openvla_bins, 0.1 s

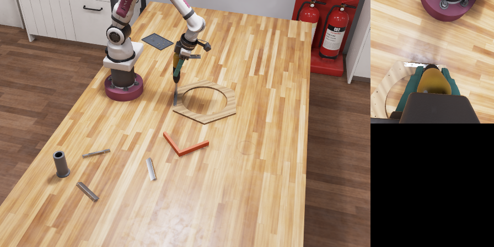R -37 -222 1692, -32 62 72, 4 -75 66, 31. Camera 1107, 2 -75 -66

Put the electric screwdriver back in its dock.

128 130 126 132 127 129 1
